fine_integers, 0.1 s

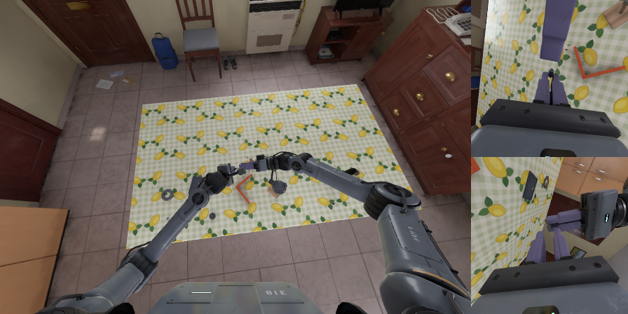R 456 -36 232, 0 94 -35, -50 30 82, 20. L 445 17 215, 51 -28 -82, -86 -17 -47, 8. Base. Head 0 69. Camera 216 0 979, 36 0 -93, 0 -100 0
45585,-3578,23176,-6061,22832,15922,2042,44524,1711,21548,-21293,19249,-8929,808,0,0,0,-4,12000

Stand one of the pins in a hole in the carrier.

45585,-2679,22876,-6060,22828,15924,2042,44514,1726,21546,-21294,19253,-8929,15,-1,-3,-3,-23,12000
